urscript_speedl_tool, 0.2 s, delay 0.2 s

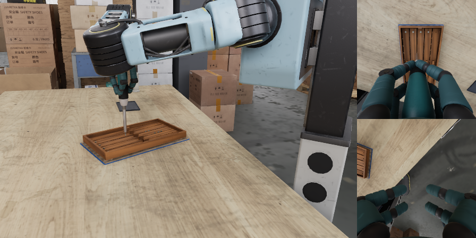R 143 133 1295, 0 100 0, 50 0 87, 30, tips 19 -23 109, 19 23 109, -19 23 109, -19 -23 109. L -169 217 913, 1 100 0, -62 1 79, 0, tips 21 6 129, 19 -9 131, -19 -3 129, -19 8 131. Base. Camera 411, 1 32 95, 100 -2 0

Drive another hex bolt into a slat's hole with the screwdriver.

speedl(in_tool([0.000, 0.000, 0.000, 0.00, 0.00, 0.00]), a=5) # right
rq_move(186) # right
set_thumb([0.000, 0.000, 0.000]) # right
set_index([0.000, 0.000, 0.000]) # right
set_middle([0.000, 0.000, 0.000]) # right
set_ring([0.000, 0.000, 0.000]) # right
speedl(in_tool([0.000, 0.000, 0.000, 0.00, 0.00, 0.00]), a=5) # left
rq_move(255) # left
set_thumb([0.000, 0.000, 0.000]) # left
set_index([0.000, 0.000, 0.000]) # left
set_middle([0.000, 0.000, 0.000]) # left
set_ring([0.000, 0.000, 0.000]) # left
set_base([0.000, 0.000, 0.00])
